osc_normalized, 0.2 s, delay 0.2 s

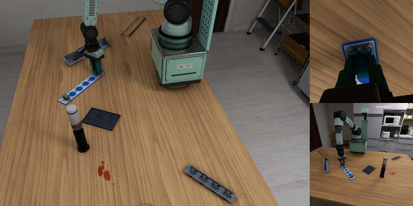R 397 -118 37, -2 2 -100, -72 70 3, 24. Camera 345 1025 859, -17 -70 -70, -98 22 2

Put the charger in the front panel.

[-0.001, -0.001, -0.011, 0.000, 0.000, 0.000, 0.72]
